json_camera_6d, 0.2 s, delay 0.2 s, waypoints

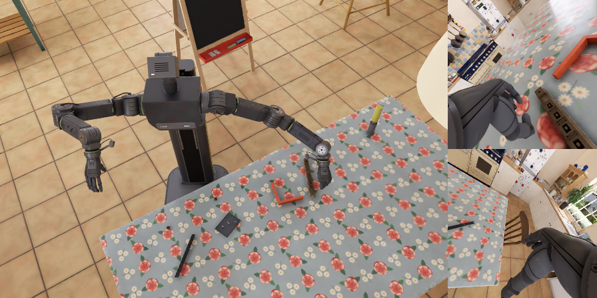R -509 130 1596, 6 60 80, -1 80 -60, 81, tips 13 -10 103, 18 89 104, 3 89 105, -11 90 102, -24 88 86. L 495 184 1959, 7 64 76, -3 -76 64, 13, tips 15 -22 90, 14 -57 92, 6 -37 62, -8 -34 55, -18 -32 50. Base. Camera 2513, -6 -60 -80
{"right": {"position": [-0.509, 0.130, 1.596], "rotation": [0.998, -0.029, -0.057, -0.011, 0.801, -0.598], "gripper": 0.081, "thumb": [0.013, -0.010, 0.103], "index": [0.018, 0.089, 0.104], "middle": [0.003, 0.089, 0.105], "ring": [-0.011, 0.090, 0.102], "little": [-0.024, 0.088, 0.086]}, "left": {"position": [0.495, 0.184, 1.959], "rotation": [-0.997, 0.071, 0.032, -0.034, -0.764, 0.644], "gripper": 0.013, "thumb": [0.015, -0.022, 0.090], "index": [0.014, -0.057, 0.092], "middle": [0.006, -0.037, 0.062], "ring": [-0.008, -0.034, 0.055], "little": [-0.018, -0.032, 0.050]}, "base": [0.000, 0.000, 0.000]}

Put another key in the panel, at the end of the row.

{"right": {"position": [-0.510, 0.129, 1.596], "rotation": [0.998, -0.029, -0.058, -0.011, 0.801, -0.599], "gripper": 0.081, "thumb": [0.013, -0.010, 0.103], "index": [0.018, 0.089, 0.104], "middle": [0.003, 0.089, 0.105], "ring": [-0.011, 0.090, 0.102], "little": [-0.024, 0.088, 0.086]}, "left": {"position": [0.401, 0.189, 1.958], "rotation": [-0.997, 0.067, 0.032, -0.030, -0.763, 0.645], "gripper": 0.012, "thumb": [0.015, -0.021, 0.090], "index": [0.014, -0.057, 0.092], "middle": [0.006, -0.037, 0.061], "ring": [-0.008, -0.034, 0.055], "little": [-0.018, -0.033, 0.049]}, "base": [0.000, 0.000, -0.001]}
